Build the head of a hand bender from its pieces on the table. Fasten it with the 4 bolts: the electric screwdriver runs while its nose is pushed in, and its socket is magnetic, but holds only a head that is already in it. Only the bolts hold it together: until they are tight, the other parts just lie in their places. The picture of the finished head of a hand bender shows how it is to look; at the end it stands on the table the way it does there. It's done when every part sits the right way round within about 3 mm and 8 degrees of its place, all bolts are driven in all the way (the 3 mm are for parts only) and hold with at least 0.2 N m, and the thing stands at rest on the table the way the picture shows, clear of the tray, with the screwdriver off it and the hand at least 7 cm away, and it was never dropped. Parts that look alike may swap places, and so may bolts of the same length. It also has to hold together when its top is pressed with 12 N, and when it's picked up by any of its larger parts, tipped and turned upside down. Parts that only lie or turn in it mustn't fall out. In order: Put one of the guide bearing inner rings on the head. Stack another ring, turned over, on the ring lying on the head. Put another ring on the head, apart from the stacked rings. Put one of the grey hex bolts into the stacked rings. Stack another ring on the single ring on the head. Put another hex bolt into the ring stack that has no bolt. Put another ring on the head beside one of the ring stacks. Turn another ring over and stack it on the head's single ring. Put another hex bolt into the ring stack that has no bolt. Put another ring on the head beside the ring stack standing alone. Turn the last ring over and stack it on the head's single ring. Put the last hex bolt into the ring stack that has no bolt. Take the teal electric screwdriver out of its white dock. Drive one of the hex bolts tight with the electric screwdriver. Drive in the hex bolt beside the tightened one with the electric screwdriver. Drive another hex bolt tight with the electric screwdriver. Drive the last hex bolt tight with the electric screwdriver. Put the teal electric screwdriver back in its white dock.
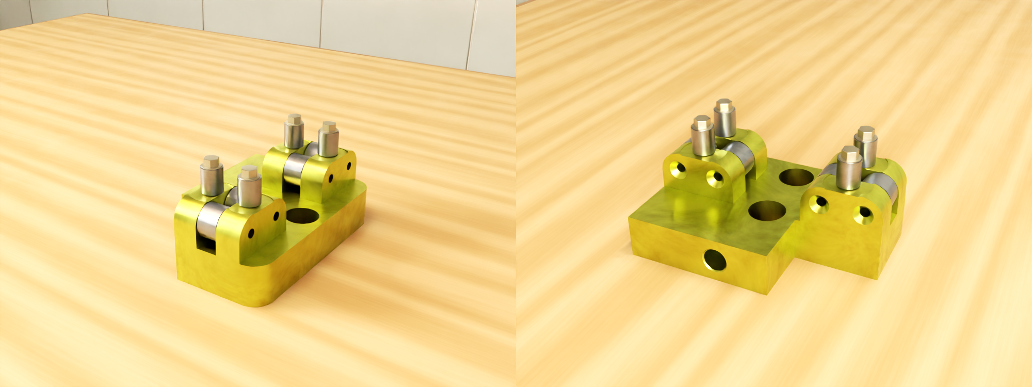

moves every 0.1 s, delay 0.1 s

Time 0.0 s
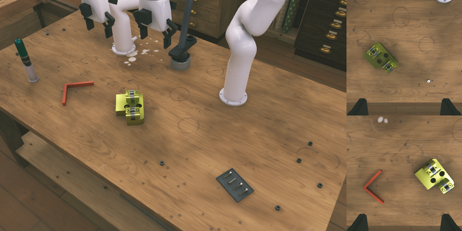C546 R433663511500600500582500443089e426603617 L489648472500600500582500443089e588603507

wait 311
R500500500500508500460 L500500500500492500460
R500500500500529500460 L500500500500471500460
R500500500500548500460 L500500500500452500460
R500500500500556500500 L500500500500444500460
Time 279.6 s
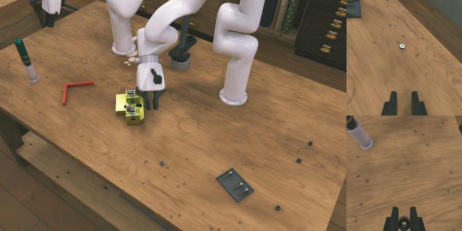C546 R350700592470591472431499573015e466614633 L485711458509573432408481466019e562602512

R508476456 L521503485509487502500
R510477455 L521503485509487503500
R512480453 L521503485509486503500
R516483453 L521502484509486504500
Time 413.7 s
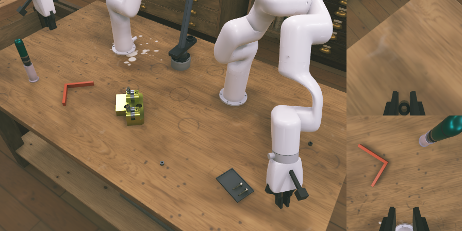C546 R374673542500600500432500573023e450604618 L591728369509591459403500477015e586612471

L468493510500509500500
L458490512500512500500
L451489512500514500500
L449488513500515500500
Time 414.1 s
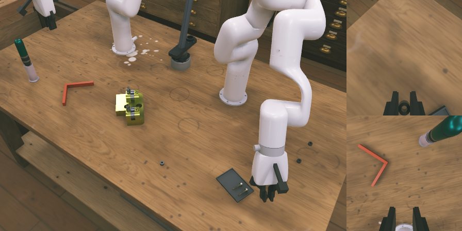C546 R374673542500600500432500573023e450604618 L577725373504591458400500491015e583609475

L449488515500515500500
L452489515500514500500
L450489514500514500500
L448488515500515500500e494496511
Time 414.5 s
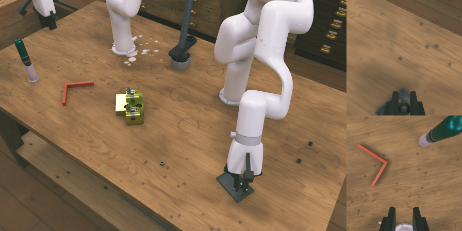C546 R374673542500600500432500573023e450604618 L555720379495590458401500513015e579606481

L451488515500514500500
L451490518501515501500
L449490521500516501500
L453489523500515500500
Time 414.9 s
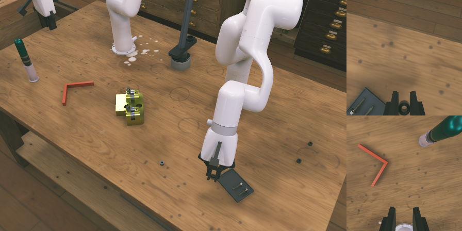C546 R374673542500600500432500573023e450604618 L534715386485591460406500534015e576604486

L453491528500516500500
L455491529500516500500
L461494530500515500500
L463497532500515500500
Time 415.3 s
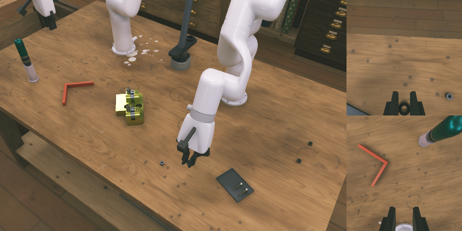C546 R374673542500600500432500573023e450604618 L515711397477590464416500554015e570603493

L461497537500516500500
L463495539500516500500
L464494542500516500500
L468497543500515500500
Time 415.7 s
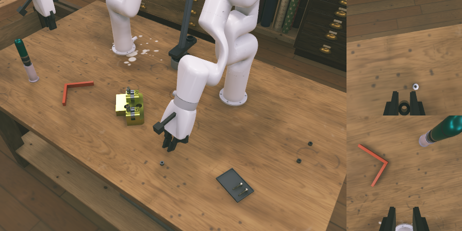C546 R374673542500600500432500573023e450604618 L499709413469590471431500572015e560602505

L469498544500515500500
L472499545500515500500e498503525
L472499547501516500500
L475501548501515500500
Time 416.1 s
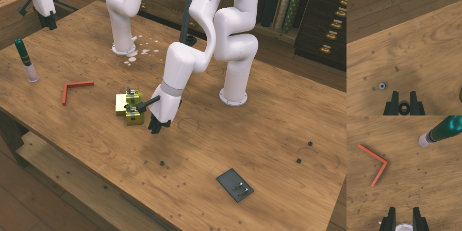C546 R374673542500600500432500573023e450604618 L486708431463590478449501586015e557603517

L476500547500515500500
L475500547500515500500e505503518
L475499546501515500500
L475501547501515500500
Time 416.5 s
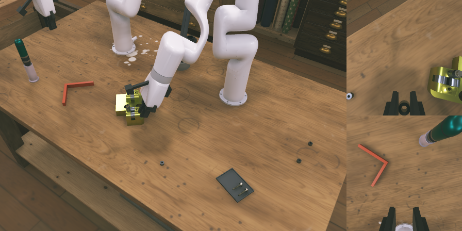C546 R374673542500600500432500573023e450604618 L476709451460590486469500595015e559604525

L477505545500514500500
L481513537500511500500
L488522525500508500500e494495472
L495525512
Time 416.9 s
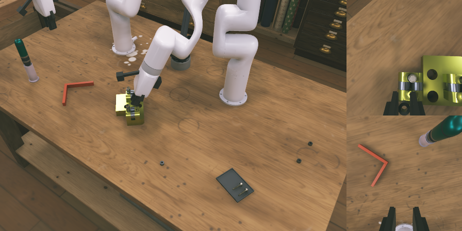C546 R374673542500600500432500573023e450604618 L466712468458591494487501599015e561604525

L499519505
L499510502
hold
hold
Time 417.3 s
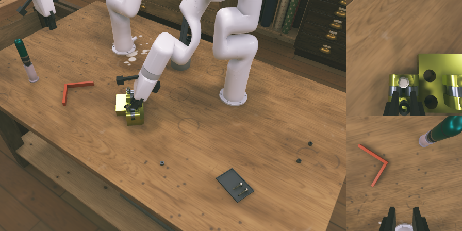C546 R374673542500600500432500573023e450604618 L466719470458591495488500599015e559602512

hold
hold
hold
L500500500500501500500
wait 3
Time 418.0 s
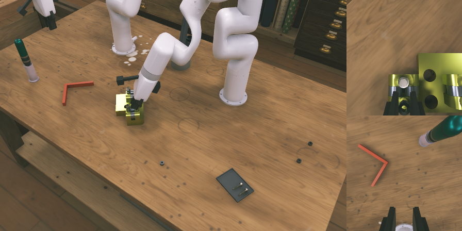C546 R374673542500600500432500573023e450604618 L466719470458590495489500599015e559602511

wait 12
L501503498
L500506498
L499506499
L497504501
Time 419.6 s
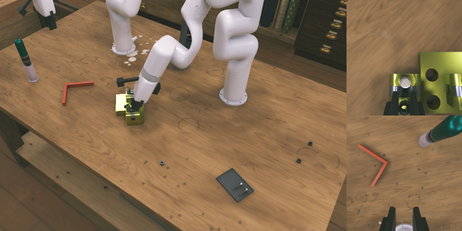C546 R374673542500600500432500573023e450604618 L466720470458591495489500599015e559602506

L498505502
L500505501
L500504501
hold
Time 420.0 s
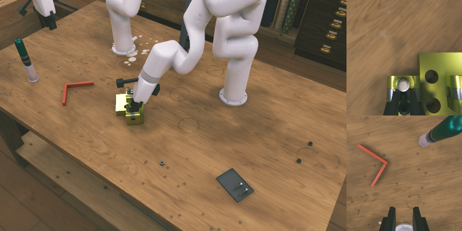C546 R374673542500600500432500573023e450604618 L465722470458591495489500599015e560603498

hold
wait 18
L501500500
L502499500
hold
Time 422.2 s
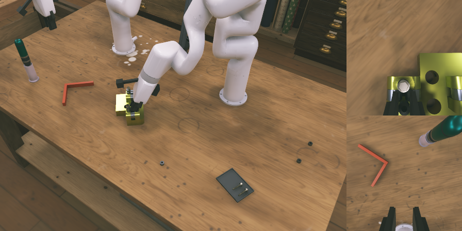C546 R374673542500600500432500573023e450604618 L465722470458590495489500599015e560603497

L500500499
L500501499
hold
hold
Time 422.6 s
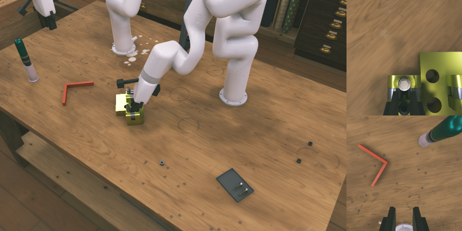C546 R374673542500600500432500573023e450604618 L466722470458590495489500599015e560603498

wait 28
L500501500501500500514
L500501500501500500508
hold
hold
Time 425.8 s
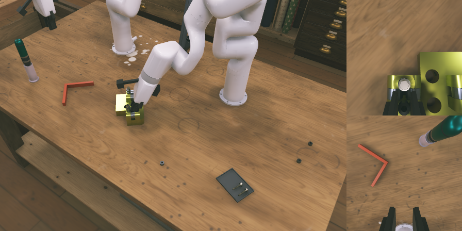C546 R374673542500600500432500573023e450604618 L466723470458591496489499599020e560603497

L500499500
L500496500e503499504
L499491500e505498508
L499489499
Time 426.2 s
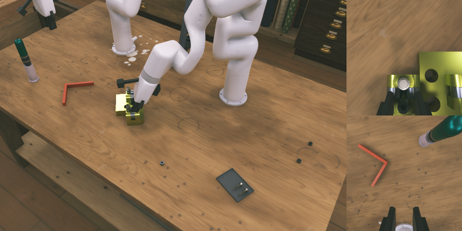C546 R374673542500600500432500573023e450604618 L466722470458591496489500599026e561603498

L501485496500500500507
L505480491500501500500
L508479482
L515489469500503500500
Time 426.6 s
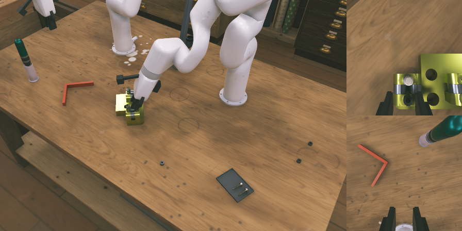C546 R374673542500600500432500573023e450604618 L467715468457590496490500600029e567602498

L521501459500504500500
L524507453500505500500
L523508455501505500500
L524509453500504500500
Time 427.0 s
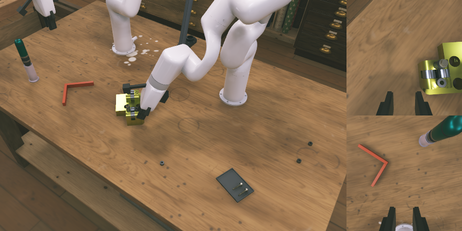C546 R374673542500600500432500573023e450604618 L475715451457590498496500600030e575603491

L523509456500505500500
L523510454500505500500
L523510453500504500500
L523510456500504499500
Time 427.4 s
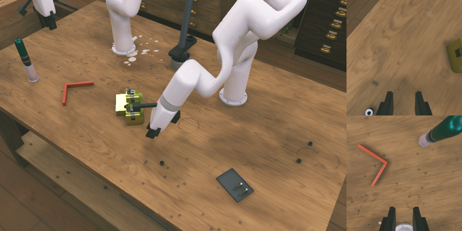C546 R374673542500600500432500573023e450604618 L485719432457590501503500600030e580606481

L522511458500504500500
L515515470500503500500
L510519481
L503515492499501500500
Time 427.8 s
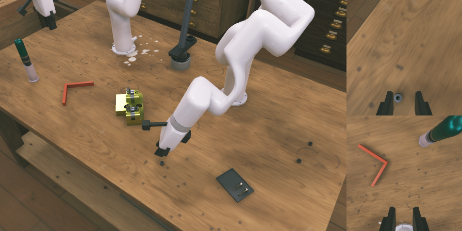C546 R374673542500600500432500573023e450604618 L493725417457590504508499600030e584612471

L502510497
L498504501
hold
L500500500
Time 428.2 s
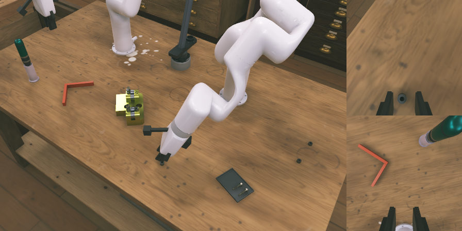C546 R374673542500600500432500573023e450604618 L494729416457590504509500600030e583614467

hold
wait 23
L500502500
L500506499
L499510498
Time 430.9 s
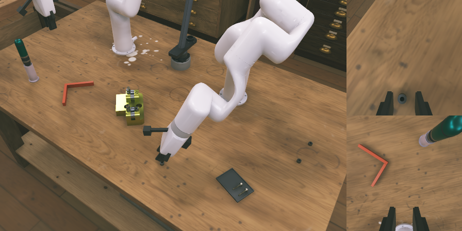C546 R374673542500600500432500573023e450604618 L494729416457590504509500600030e583614467

L498514497
L498515498
L499513499
L500510500
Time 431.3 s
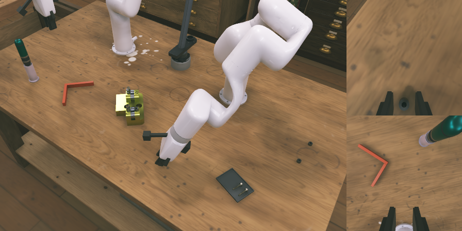C546 R374673542500600500432500573023e450604618 L493735415457590504509500600030e582617463

L501508501
L500505500
hold
hold
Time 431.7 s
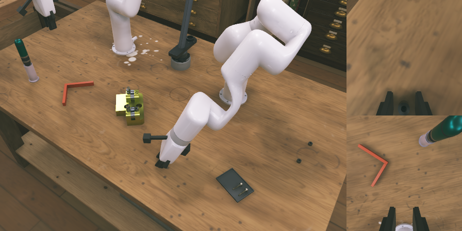C546 R374673542500600500432500573023e450604618 L493738415457590504509500600030e581619460

L500500500500500500478
hold
hold
hold
hold
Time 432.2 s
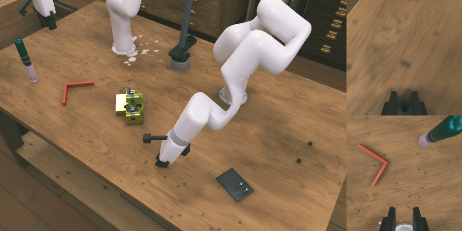C546 R374673542500600500432500573023e450604618 L493738415457590504509500600016e581619460

hold
hold
L500497500
L500492501
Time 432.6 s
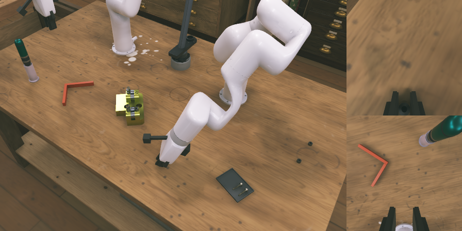C546 R374673542500600500432500573023e450604618 L493738415457590504509500600015e581619460

L500485501
L500480501
L500480500
L500485500
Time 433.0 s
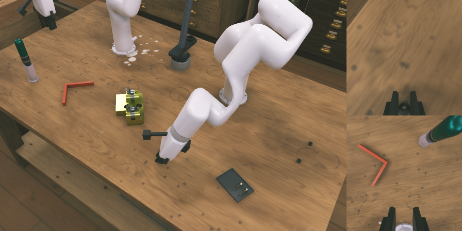C546 R374673542500600500432500573023e450604618 L493732415457590503509500600015e582616464

L500492500
hold
hold
hold
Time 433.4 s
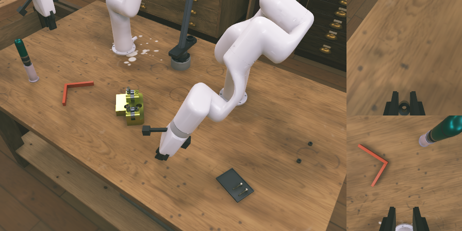C546 R374673542500600500432500573023e450604618 L493728415457590504509500600015e583614467

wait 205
R500500500500500500507
R503500498501501500500 L500498501501498499500
R507500495503503499500 L500496502501495497500
R513499489507507498500 L498493505502491494500
R520499485510511497500 L498491507504487492500
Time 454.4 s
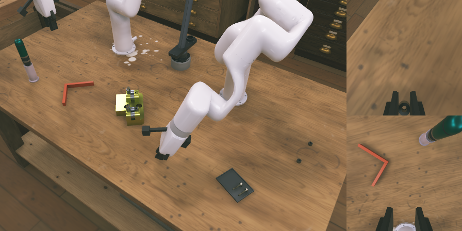C546 R376673542501600502433499575030e449603617 L493727415459591503505499600015e582613468

R524498481512512496500 L498488507505485491500
R524498481513513495500 L498488508505485491500
R524498479513514494500 L498488509506486491500
R525499479512515493500 L498487509507486492500
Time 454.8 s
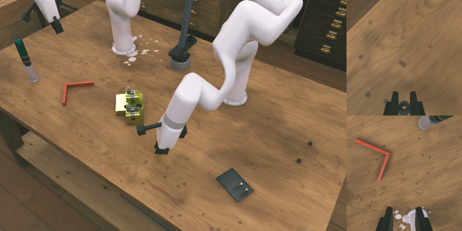C546 R385672535507598517447489584030e444602609 L492723418469595502485493599015e574608476

R525499479511515493500 L498487507507486492500
R525498479511514493500 L497488509507487492500
R524498480511514492500 L497488509507487493500
R524498481510515492500 L498488508508487494500
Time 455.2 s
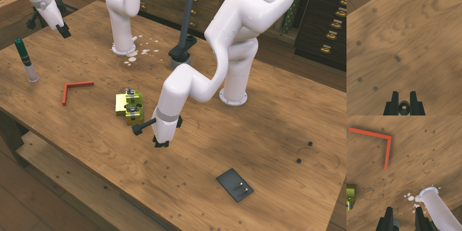C546 R395671526521593531464478591030e435601597 L491718422480598506464487592015e569606482

R524497480509516492500 L499488508509487494500
R525497479509515491500 L498487509509487495500
R523497480509515491500 L498489510509488495500
R524498479508516490500 L497489509509487496500
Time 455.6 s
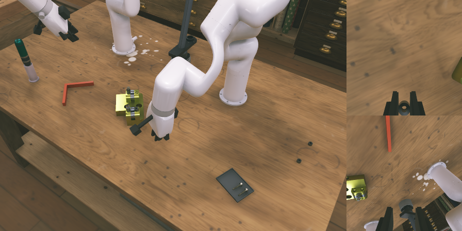C546 R406670518538585536482468593030e428603587 L490712426486598514446480582015e567605483

R523497479507516490500 L497489508509488496500
R521498481507516490500 L498489508509488497500
R521498480507516490500 L498489509509489497500
R522498479506516490500 L498488508509488498500
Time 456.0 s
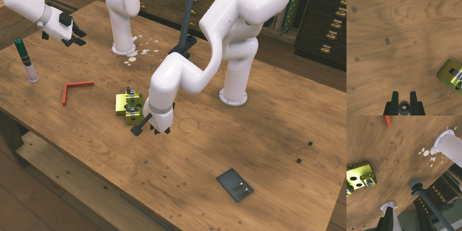C546 R415669509557575535498459591030e423606580 L489708430488596524431474567015e567606483

R521498480506517490500 L497488509510488498500
R522497480505517490500 L497488508510488499500
R521498481505517490500 L497488508509489500500
R522498480504517490500 L498489508509489500500
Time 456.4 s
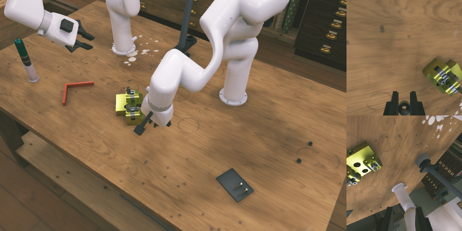C546 R425668501573563526512450586030e421607577 L488703433485593535420468550015e567606482

R521499481504517491500 L497489508509490500500
R521498481503517491500 L497489508509490501500
R522498482503518490500 L497488507509489502500
R522498482502518490500 L497488507509489502500
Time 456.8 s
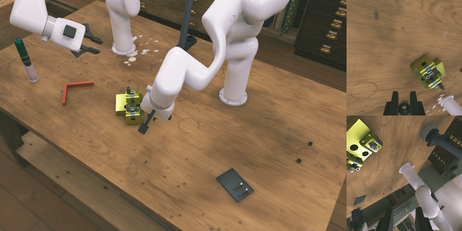C546 R434667493585551511525442577030e422607578 L487698437478588543413463533015e567605484

R522498481502518491500 L497489508509490502500
R522499481502518491500 L497489508508491502500
R522499479502517491500 L497489508508490503500
R524500478501516492500 L496488508508490504500
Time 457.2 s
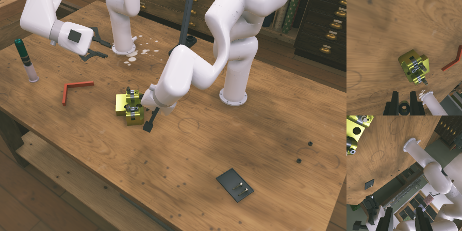C546 R444666485592538491534434567030e425605582 L485693440469581549411457514015e568604487

R526499478501513494500 L496488507508490504500
R527499480500509496500 L497489507508491504500
R522500485500505498500 L498490508507491504500
R515501490 L497489508506491505500
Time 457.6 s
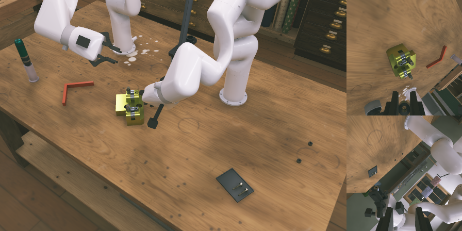C546 R454665476592530476539429559030e428604583 L484688443457573553412452497015e567603492

R507501494 L497488507506491505500
L497489507506491505500
L497490507506491506500
L497490508506491506500
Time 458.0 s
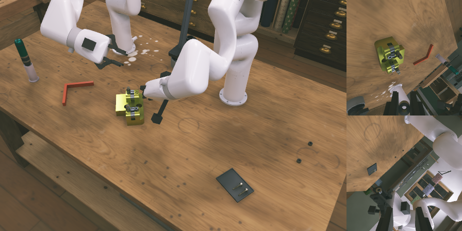C546 R459666473592529474539429559030e429604582 L483683446446566552418447481015e565602500

L497489507505491506500e489500522
L497488507505491507500
L497490508505492507500
L498490507504492507500
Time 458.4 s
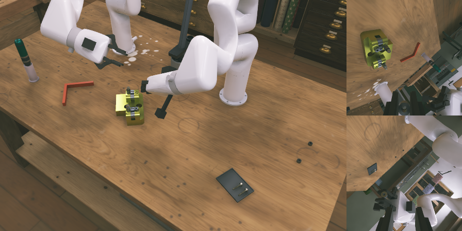C546 R459666473592529474539429559030e429604583 L481679450434557549426442467015e561602509

L497490507503493506500
L497490507503492506500
L497490506503492507500
L497489506503492507500
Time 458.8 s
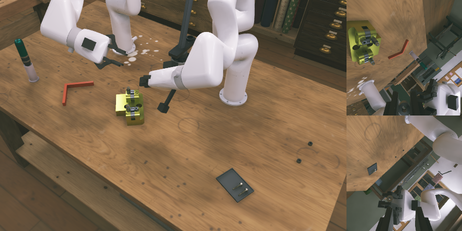C546 R458666473592529474539429559030e429604583 L480675452423548543436437456015e558603519

L497489506502492507500
L497489506502493507500
L496489508502493507500
L493489510501493507500e496511529
